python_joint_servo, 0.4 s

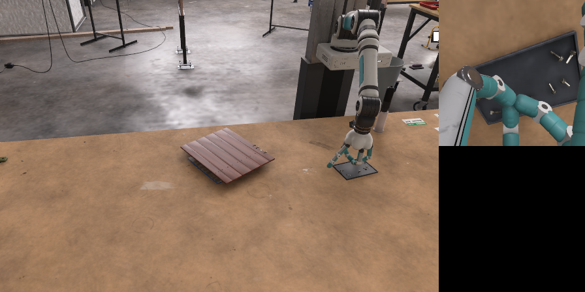R joints 18 66 60 -1 56 -44, 713 -215 34, -2 -1 -100, 90 44 -2, 2, tips 0 -7 131, 100 -33 139, 7 7 132, -7 7 132, -100 -32 140. Torso joints 672. Base. Camera 1743 -894 864, -82 11 -56, 14 99 0
arm.servo_j([0.312, 1.146, 1.042, -0.022, 0.970, -0.765])
arm.gripper.move(0.002)
arm.move_thumb(0.000, -0.007, 0.131)
arm.move_index(0.100, -0.033, 0.139)
arm.move_middle(0.007, 0.007, 0.132)
arm.move_ring(-0.007, 0.007, 0.132)
arm.move_little(-0.100, -0.032, 0.140)
torso.move(0.672)
base.move(0.000, 0.000, 0.000)

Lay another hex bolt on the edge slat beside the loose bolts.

arm.servo_j([0.312, 1.127, 1.051, -0.022, 0.980, -0.765])
arm.gripper.move(0.000)
arm.move_middle(0.002, 0.006, 0.129)
arm.move_ring(-0.002, 0.006, 0.129)
arm.move_little(-0.100, -0.033, 0.139)
